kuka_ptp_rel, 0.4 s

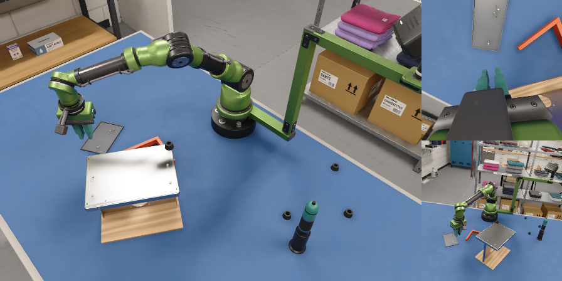R joints -3 46 -40 69 -5 89 71, 476 -193 136, -9 -10 -99, -75 66 0, 16. Camera 737 625 913, -49 -49 -72, -72 70 1

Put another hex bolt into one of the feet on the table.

PTP_REL {A1 1.80, A2 1.58, A3 -1.95, A4 6.13, A5 8.97, A6 -6.73, A7 11.42}
